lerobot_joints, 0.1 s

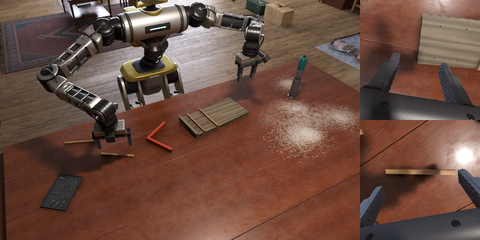R joints 58 60 -65 94 84 -95 -131, 410 -323 77, -20 7 -98, 31 95 1, 110. L joints 47 70 -38 120 83 -106 43, 360 320 178, 0 0 -100, 0 -100 0, 60. Torso joints 385. Base. Camera 1241 -427 880, -69 32 -65, 43 90 -1
{"right_j1.pos": 58.1, "right_j2.pos": 59.8, "right_j3.pos": -65.3, "right_j4.pos": 94.4, "right_j5.pos": 83.6, "right_j6.pos": -95.3, "right_j7.pos": -130.7, "right_grip.pos": 100, "left_j1.pos": 46.7, "left_j2.pos": 69.5, "left_j3.pos": -38.2, "left_j4.pos": 120.5, "left_j5.pos": 83.2, "left_j6.pos": -105.9, "left_j7.pos": 43.4, "left_grip.pos": 54, "t1.pos": 385.2, "forward.pos": 0.0, "left.pos": 0.0, "turn_left.pos": 0.0}

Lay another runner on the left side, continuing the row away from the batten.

{"right_j1.pos": 57.9, "right_j2.pos": 59.7, "right_j3.pos": -65.3, "right_j4.pos": 94.7, "right_j5.pos": 83.2, "right_j6.pos": -95.0, "right_j7.pos": -127.7, "right_grip.pos": 100, "left_j1.pos": 46.7, "left_j2.pos": 69.5, "left_j3.pos": -38.2, "left_j4.pos": 120.5, "left_j5.pos": 83.2, "left_j6.pos": -105.9, "left_j7.pos": 43.4, "left_grip.pos": 54, "t1.pos": 385.2, "forward.pos": -0.2, "left.pos": 0.0, "turn_left.pos": 0.0}
